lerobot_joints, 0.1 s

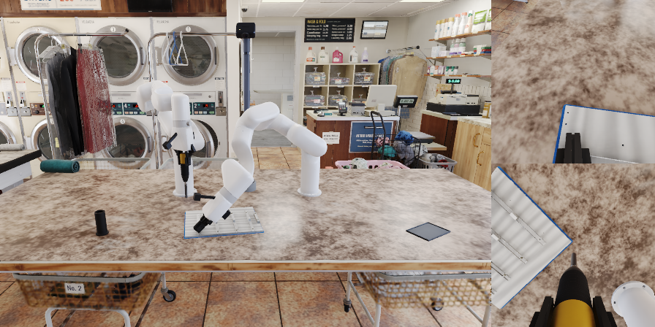R joints 40 -53 -21 152 -16 79 65, 295 -279 247, 0 2 -100, -57 -82 -1, 35. L joints -97 -57 131 97 114 45 -103, 528 -186 40, 21 -68 -71, -96 -29 0, 0. Camera 1715 -6 627, -96 0 -27, 0 100 0
{"right_j1.pos": 39.9, "right_j2.pos": -53.4, "right_j3.pos": -21.0, "right_j4.pos": 152.3, "right_j5.pos": -16.4, "right_j6.pos": 79.2, "right_j7.pos": 65.0, "right_grip.pos": 40, "left_j1.pos": -96.6, "left_j2.pos": -57.0, "left_j3.pos": 130.9, "left_j4.pos": 96.7, "left_j5.pos": 113.6, "left_j6.pos": 45.2, "left_j7.pos": -102.8, "left_grip.pos": 0}

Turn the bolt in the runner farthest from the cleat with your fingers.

{"right_j1.pos": 40.0, "right_j2.pos": -53.4, "right_j3.pos": -21.0, "right_j4.pos": 152.1, "right_j5.pos": -16.3, "right_j6.pos": 79.3, "right_j7.pos": 64.9, "right_grip.pos": 0, "left_j1.pos": -101.1, "left_j2.pos": -57.6, "left_j3.pos": 131.8, "left_j4.pos": 94.2, "left_j5.pos": 109.2, "left_j6.pos": 53.1, "left_j7.pos": -108.4, "left_grip.pos": 0}
